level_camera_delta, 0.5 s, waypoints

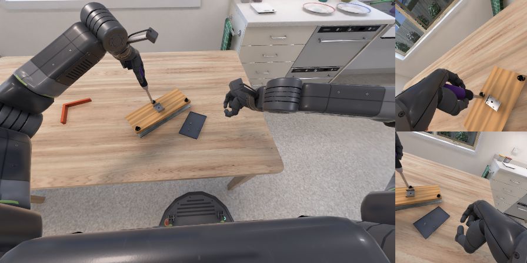R 105 385 335, -38 93 2, 3 -2 100, 1, tips 17 35 106, 18 59 107, 7 43 74, -10 40 66, -21 39 60. L -226 336 469, -1 100 -3, 22 -3 -97, 23, tips 16 -28 123, 23 -66 125, 6 -67 124, -10 -43 56, -22 -42 51. Base. Head -3 53. Camera 557, 0 85 53, 100 0 0

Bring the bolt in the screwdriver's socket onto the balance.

R500500500500500500500t500500500i500500500m500500500r500500500l500500500 L500499500500500500485t500480494i499509498m500509496r500501500l500500500 B500500500
